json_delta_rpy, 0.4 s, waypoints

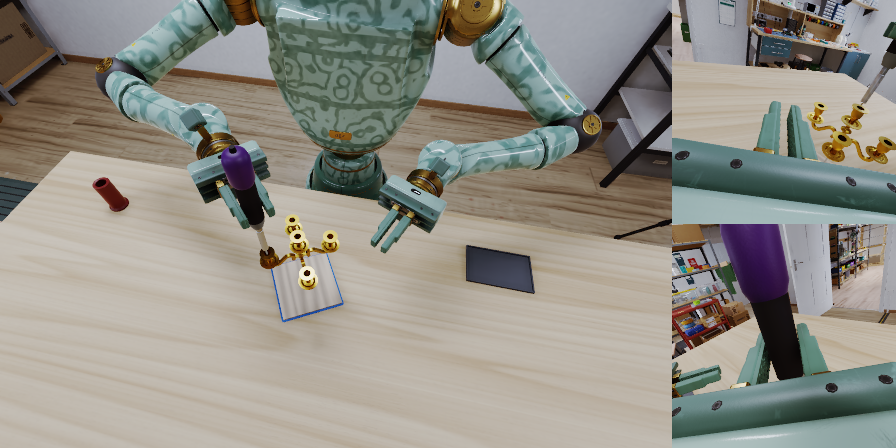R 578 -39 315, 72 70 0, 70 -72 1, 29. L 524 147 215, 90 -42 -11, -42 -91 0, 10. Base. Camera 827 130 690, -56 -12 -82, -21 98 0

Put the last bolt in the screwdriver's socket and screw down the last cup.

{"right": {"position": {"x": -0.1, "y": 0.5, "z": -8.1}, "rotation": {"roll": 0.1, "pitch": 0.0, "yaw": 0.0}, "grip": 0.01}, "left": {"position": {"x": 0.5, "y": 0.1, "z": 0.4}, "rotation": {"roll": 0.0, "pitch": -0.1, "yaw": 0.0}}, "base": {"forward": 0.0, "left": 0.1, "turn_left": 0.0}}
